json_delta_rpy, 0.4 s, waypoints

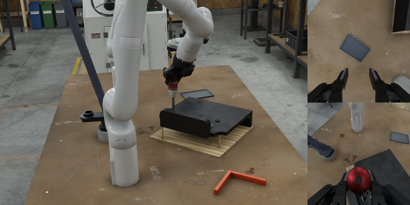R 267 -35 251, -28 51 -82, 88 47 -1, 37. L 401 400 202, 0 0 -100, -68 -74 0, 50. Camera 100 -1606 814, 5 92 -38, 100 -7 -4

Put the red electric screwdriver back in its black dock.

{"right": {"position": {"x": -0.9, "y": -0.5, "z": -2.0}, "rotation": {"roll": 0.1, "pitch": -0.1, "yaw": 0.0}, "grip": 0.32}, "left": {"position": {"x": 0.0, "y": 0.0, "z": 0.1}}}
